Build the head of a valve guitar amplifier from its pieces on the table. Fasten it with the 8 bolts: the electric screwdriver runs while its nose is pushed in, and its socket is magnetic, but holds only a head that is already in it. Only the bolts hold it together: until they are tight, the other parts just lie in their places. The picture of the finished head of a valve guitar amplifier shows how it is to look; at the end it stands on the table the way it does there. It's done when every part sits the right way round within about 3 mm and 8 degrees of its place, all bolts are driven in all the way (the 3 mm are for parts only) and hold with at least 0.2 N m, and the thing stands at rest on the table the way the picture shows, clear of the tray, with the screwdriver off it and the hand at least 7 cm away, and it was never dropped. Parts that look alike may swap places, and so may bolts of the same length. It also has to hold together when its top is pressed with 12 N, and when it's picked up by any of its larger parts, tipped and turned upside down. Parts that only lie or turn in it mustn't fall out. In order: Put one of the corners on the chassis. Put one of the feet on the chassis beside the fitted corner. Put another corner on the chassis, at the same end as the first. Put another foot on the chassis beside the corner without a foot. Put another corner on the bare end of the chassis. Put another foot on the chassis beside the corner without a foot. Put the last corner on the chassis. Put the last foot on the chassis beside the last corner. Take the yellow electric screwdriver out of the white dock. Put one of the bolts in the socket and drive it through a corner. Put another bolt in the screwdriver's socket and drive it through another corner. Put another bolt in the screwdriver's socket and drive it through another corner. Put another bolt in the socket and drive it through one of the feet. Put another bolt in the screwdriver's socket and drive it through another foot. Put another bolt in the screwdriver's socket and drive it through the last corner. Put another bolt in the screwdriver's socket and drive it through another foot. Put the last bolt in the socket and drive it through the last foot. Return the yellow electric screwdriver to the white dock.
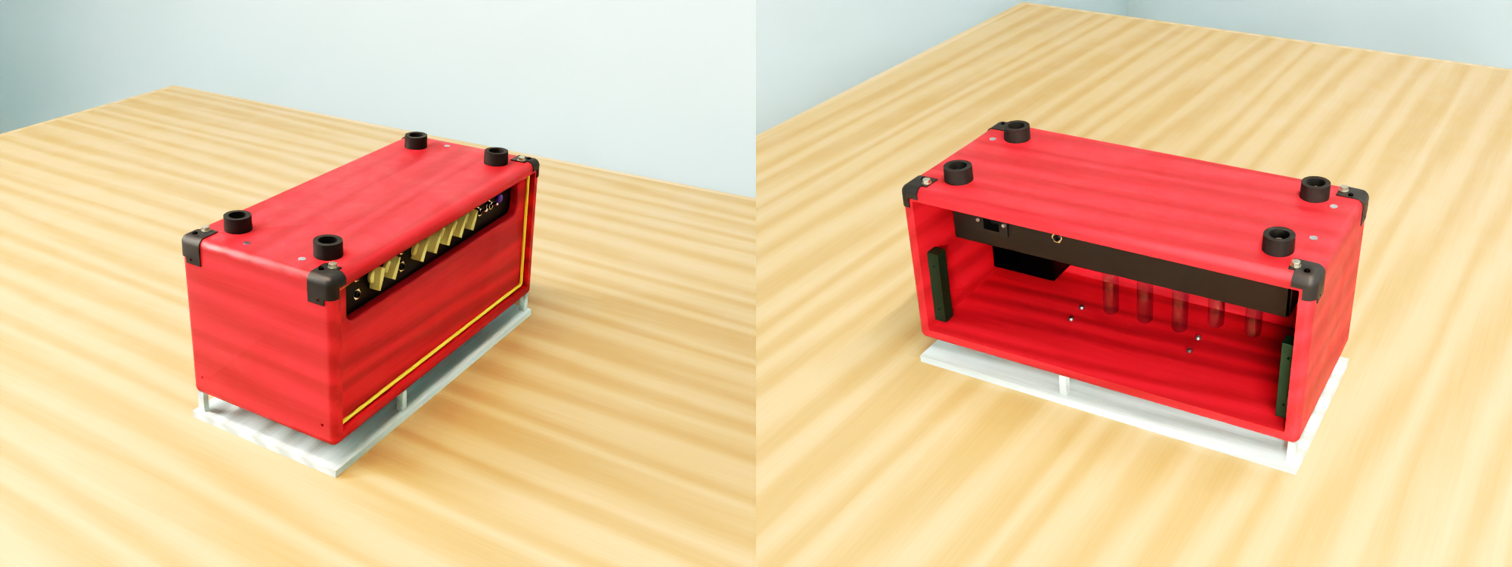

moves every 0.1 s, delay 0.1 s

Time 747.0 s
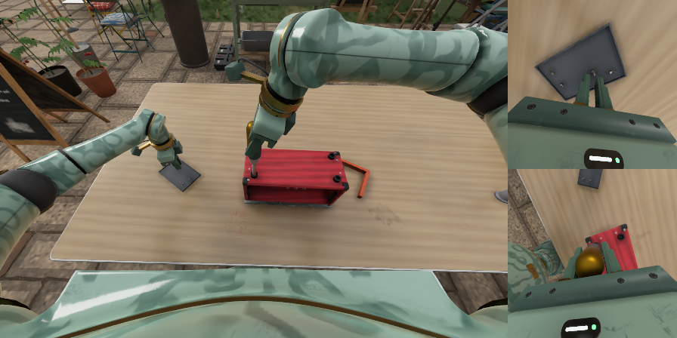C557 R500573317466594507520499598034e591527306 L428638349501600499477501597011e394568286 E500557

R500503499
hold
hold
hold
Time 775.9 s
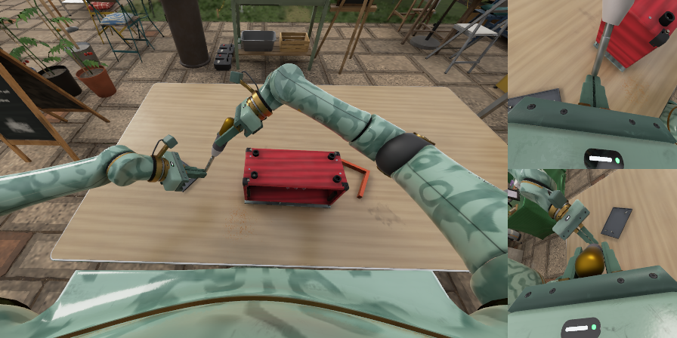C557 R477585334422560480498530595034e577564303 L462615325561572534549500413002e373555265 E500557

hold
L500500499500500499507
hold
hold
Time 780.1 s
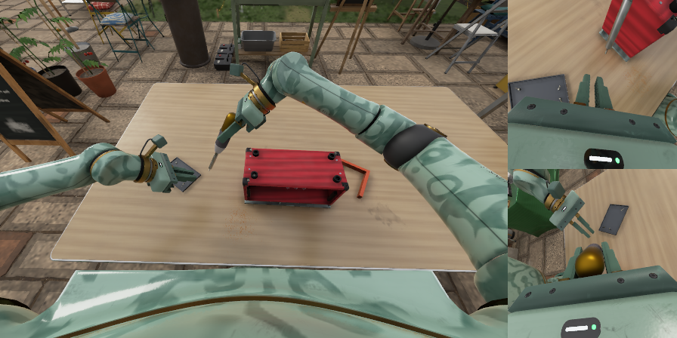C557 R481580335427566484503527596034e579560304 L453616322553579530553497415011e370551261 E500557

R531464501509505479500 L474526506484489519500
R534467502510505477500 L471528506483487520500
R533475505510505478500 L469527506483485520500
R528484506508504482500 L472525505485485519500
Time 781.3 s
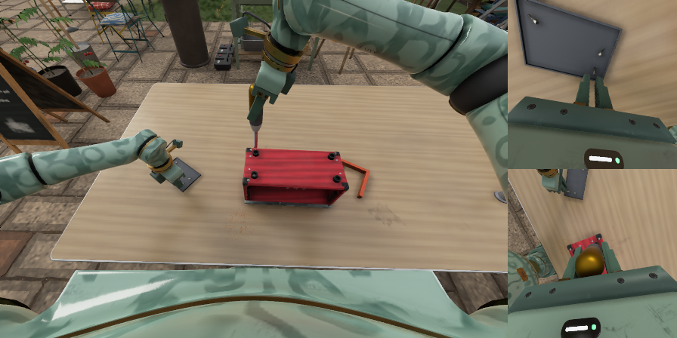C557 R502565338466594508520500598034e587529308 L432639327499600500581500442011e383558281 E500557

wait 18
R500499499
R500501499
R500504499
R500507499
R500509498
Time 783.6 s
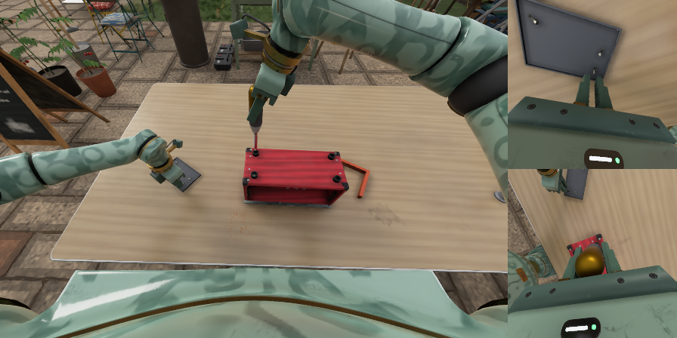C557 R502566337465594507520500598034e587529308 L432639327499600500581500442011e383558281 E500557

R501507498
R501503499
R500500499
R500499499
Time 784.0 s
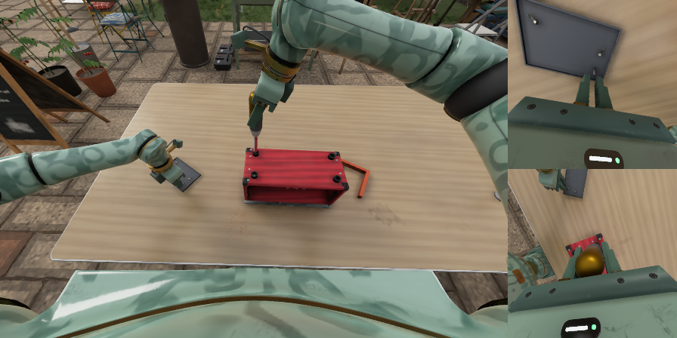C557 R502570337465594508520500598034e587531307 L432639327499600500581500442011e383558281 E500557

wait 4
R501498500
R501499500
R501500500
R500501499
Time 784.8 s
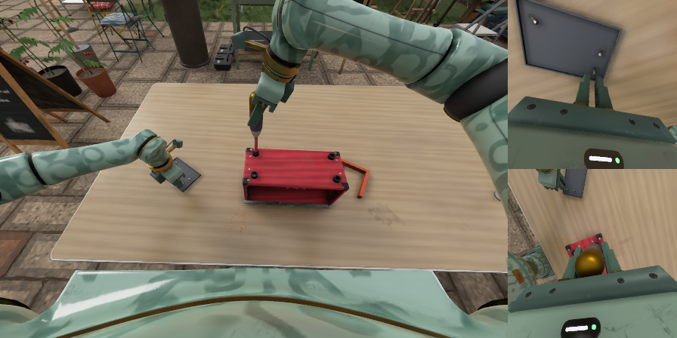C557 R502570337465594508520500598034e587532307 L432639327499600500581500442011e383558281 E500557

R500502499
R500502499
R499502499
R499501499
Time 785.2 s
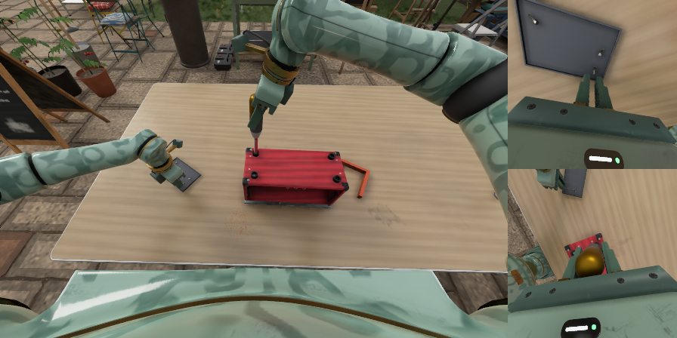C557 R502571337466594508520499598034e587532307 L432639327499600500581500442011e383558281 E500557

R500502499
R500502499
R500499499
hold
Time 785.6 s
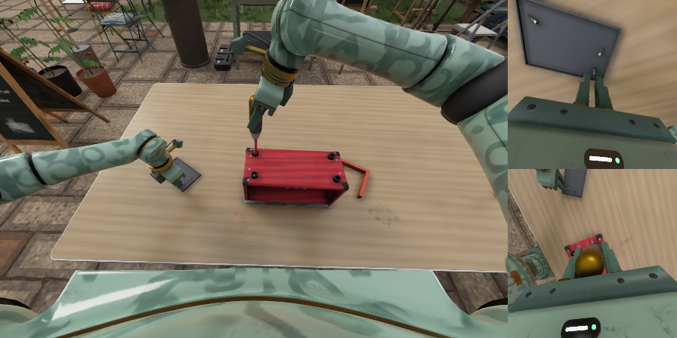C557 R502572337465593508520499598034e587533308 L432639327499600500581501442011e383558281 E500557

hold
hold
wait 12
R501499500
R501499501
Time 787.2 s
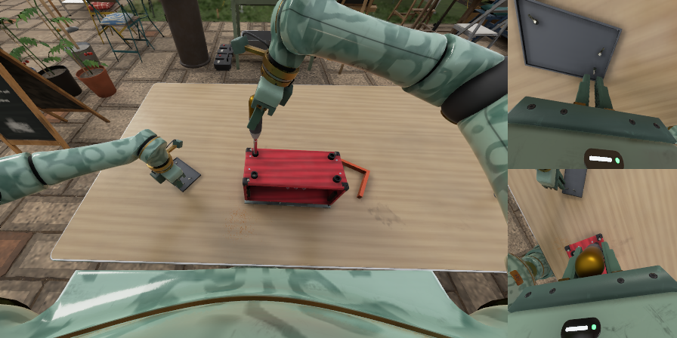C557 R501572337466594508520500598034e587533308 L432639327499600500581500442011e383558281 E500557

R501499501
hold
R500499500
hold
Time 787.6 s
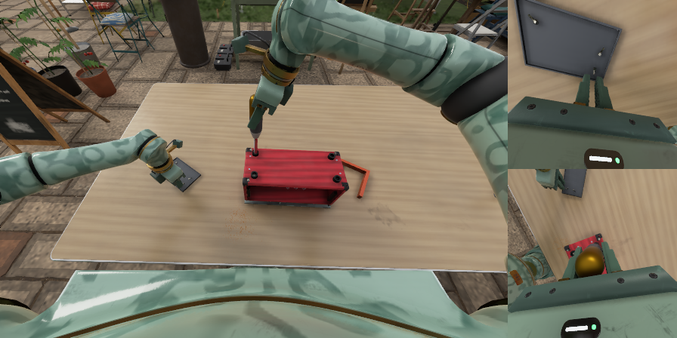C557 R502572338465594507520500598034e587533307 L432639327499600500581500442011e383558281 E500557

R499499499
R499499498
hold
R500499498
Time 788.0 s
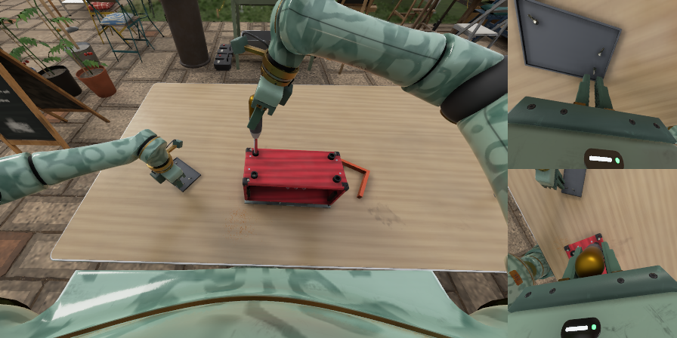C557 R502572338466594508520499598034e587533308 L432639327499600500581500442011e383558281 E500557

R501499499
R500500500
hold
hold
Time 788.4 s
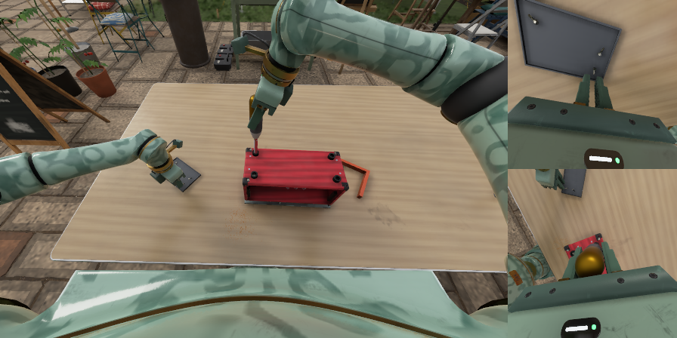C557 R502572338466594508520499598034e587533308 L432639327499600500581500442011e383558281 E500557

hold
hold
Re501495500
hold
hold
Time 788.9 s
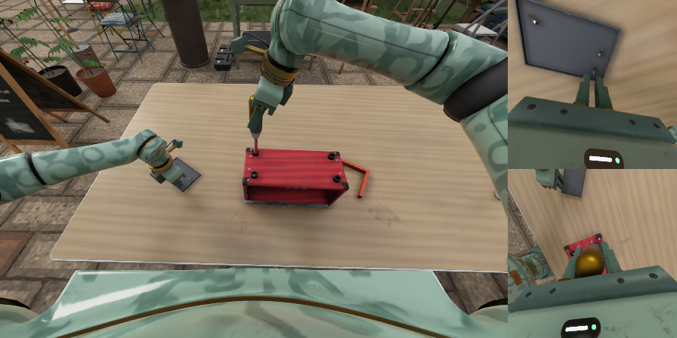C557 R502572338466594508520499598034e587532308 L432639327499600500581500442011e383557281 E500557

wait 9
R500501500
hold
R500503500
R500504500
R500505500
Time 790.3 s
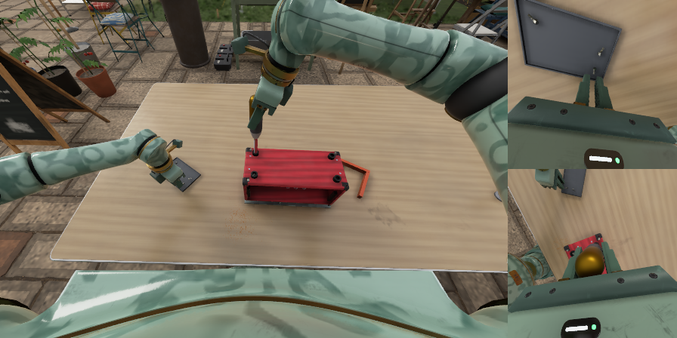C557 R502572338466594508520500598034e587531308 L432638327499600500581500442011e383557281 E500557

R500505500
hold
hold
hold
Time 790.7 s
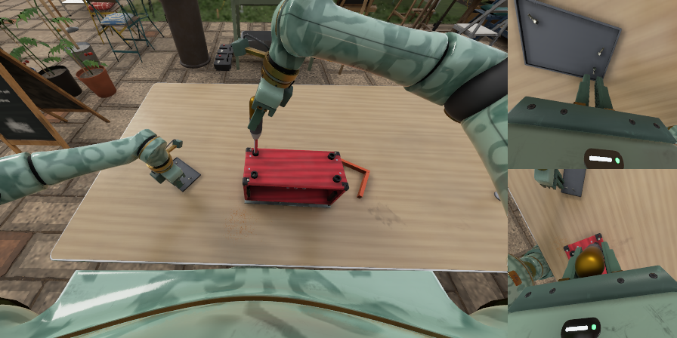C557 R502573338466594508520499598034e587532308 L432638327499600500581501442011e383557281 E500557

hold
R500504499
hold
hold
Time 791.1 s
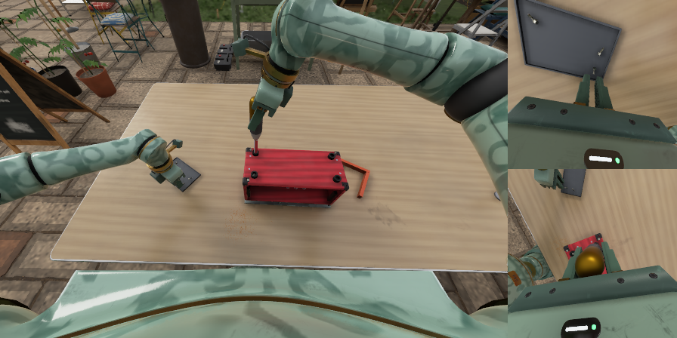C557 R502573338466594508520499598034e587532308 L432638327499600500581500442011e383557281 E500557

hold
hold
hold
hold
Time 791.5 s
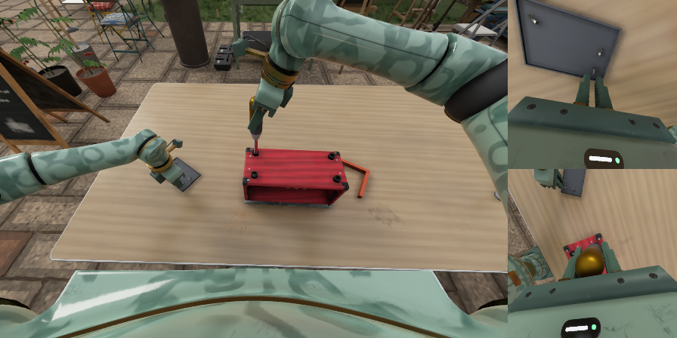C557 R502573338466594508520499598034e587532307 L432638327499600500581500442011e383557281 E500557

hold
hold
R500504500
hold
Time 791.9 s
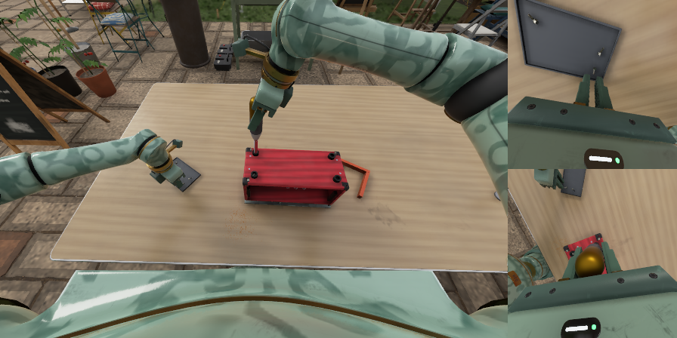C557 R502573338466594508520499598034e587532307 L432638327499600500581500442011e383557281 E500557

R500504499
hold
hold
hold
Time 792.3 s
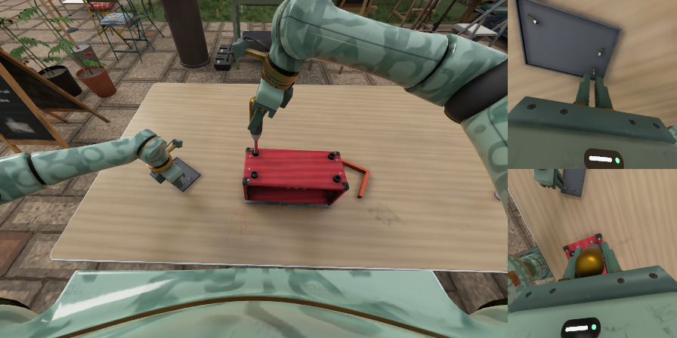C557 R502573338466594508520499598034e588532307 L432638327499600500581500442011e383557281 E500557

R500504499
hold
R500504500
hold
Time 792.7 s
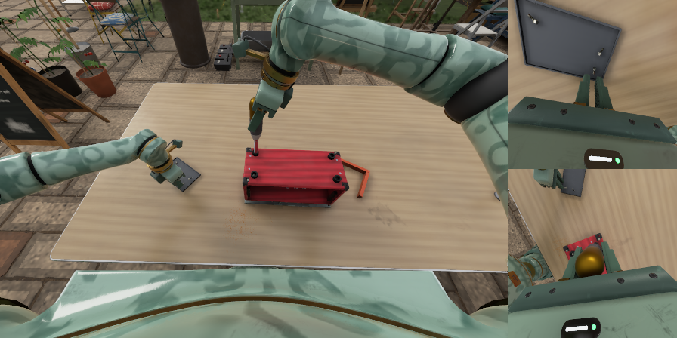C557 R502573338465593508520499598034e588532307 L432638327499600500581501442011e383557281 E500557

hold
hold
R499504500
hold
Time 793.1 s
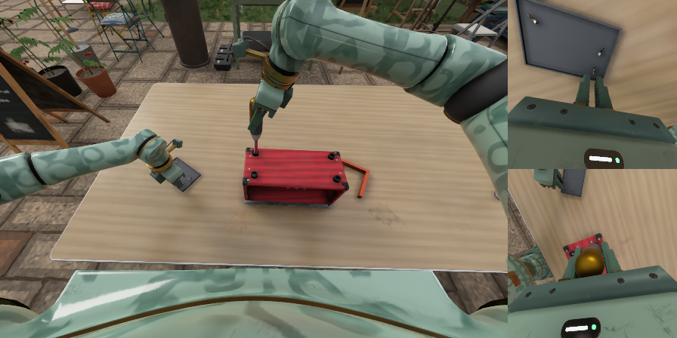C557 R502574338465594508520499598034e588532307 L432638327499600500581501442011e383557281 E500557

hold
hold
hold
R499504499
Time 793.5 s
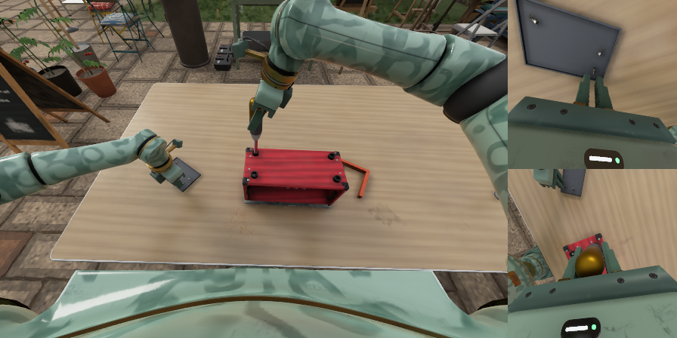C557 R502574338466594508520499598034e587532308 L432638327499600500581501442011e383557281 E500557

hold
hold
hold
R500504500
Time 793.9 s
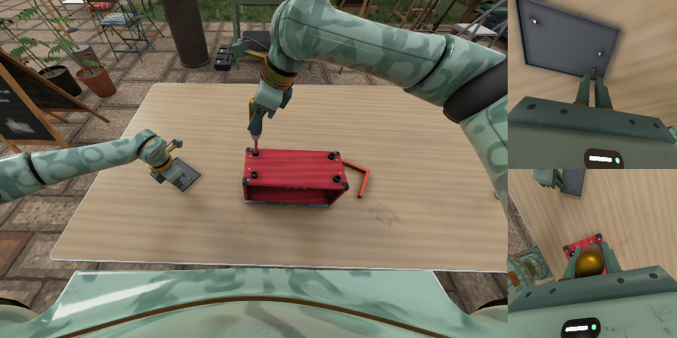C557 R502574338466594508520499598034e587532308 L432638327499600500581501442011e383557281 E500557

hold
hold
hold
hold
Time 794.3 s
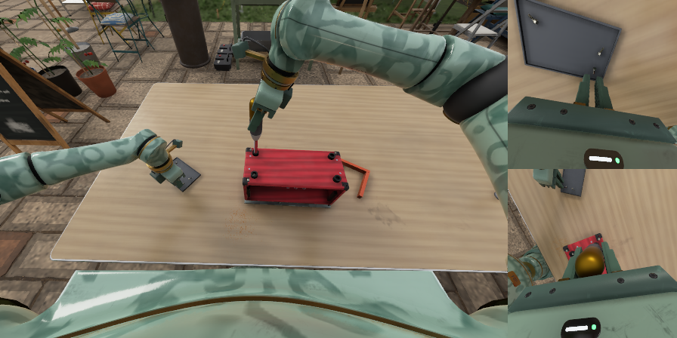C557 R502574338466594508520499598034e587532308 L432638327499600500581501442011e383557281 E500557

R500504499
hold
hold
hold
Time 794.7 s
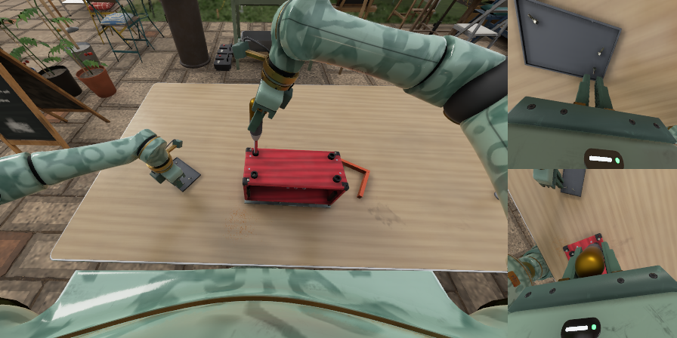C557 R502574338466594508520499598034e587533308 L432638327499600500581501442011e383557281 E500557

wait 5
R499502499
R499499499
R499493500
R500485500
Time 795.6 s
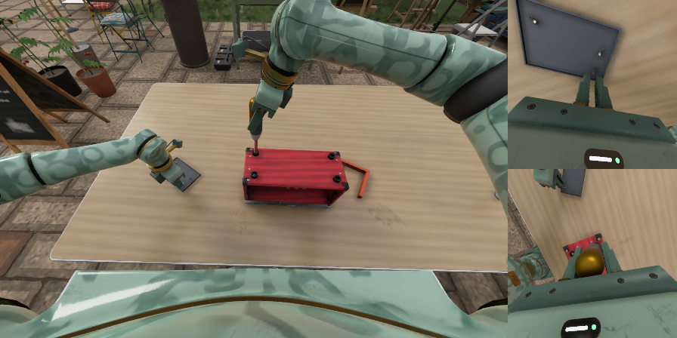C557 R502573338466594508520499598034e587532307 L432638327499600500581500442011e383557281 E500557

R500480500
R500480499
R500487498
R500494499
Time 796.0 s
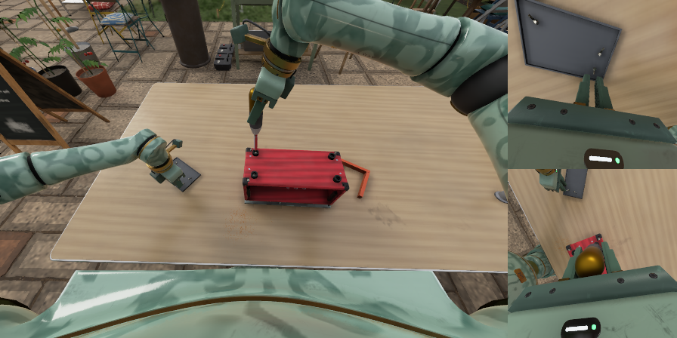C557 R502567338465594507520500598034e587528307 L432638327499600500581500442011e383557281 E500557

hold
hold
hold
hold
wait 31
